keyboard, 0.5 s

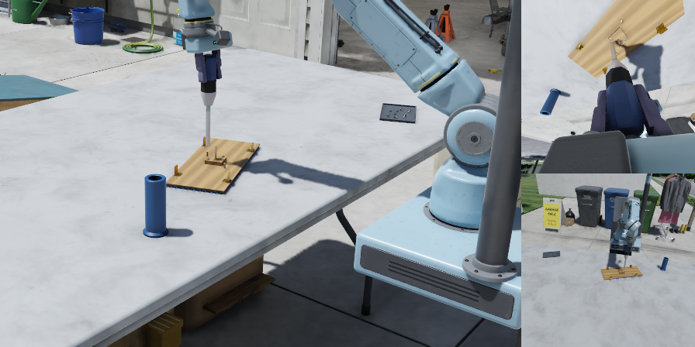R -103 465 1720, 13 98 -12, 68 0 74, 33. Base. Camera 680, 1 37 93, 100 -4 0

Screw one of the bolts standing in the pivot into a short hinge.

> d1 f9 s1 x33
